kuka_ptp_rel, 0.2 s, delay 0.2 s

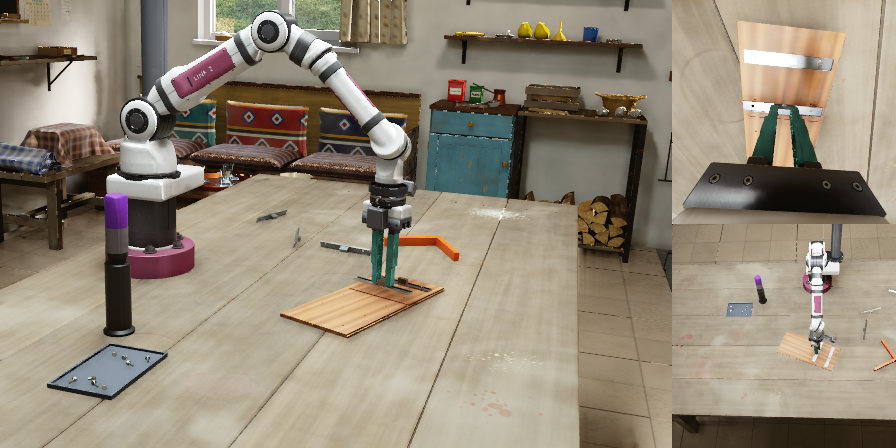R joints 0 50 86 -13 52 97, 466 3 797, 0 0 -100, 94 -35 0, 17. Camera 752 -1339 1242, -26 93 -25, 96 28 4

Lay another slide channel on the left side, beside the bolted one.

PTP_REL {A1 -0.29, A2 0.76, A3 -0.35, A4 -0.29, A5 -0.33, A6 0.66}
GRIP(0.0)
